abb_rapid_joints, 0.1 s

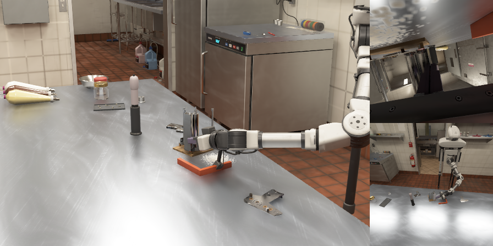R joints -54 49 94 87 60 34 76, 809 -192 61, 34 -90 -26, 93 36 0, 0. Torso joints 689. Base. Camera 1420 1350 648, -34 -89 -30, -93 36 -1
MoveAbsJ [-53.7,49.4,93.8,86.5,59.7,34.0,76.5], vmax, fine, tool0;
g_MoveTo 0.2;
Set_torso [688.9];
Set_base [0.0,0.0,0.0];

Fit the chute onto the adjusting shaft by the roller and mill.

MoveAbsJ [-53.7,49.2,93.6,86.3,59.5,34.4,76.9], vmax, fine, tool0;
g_MoveTo 7.2;
Set_base [0.1,-0.1,0.0];
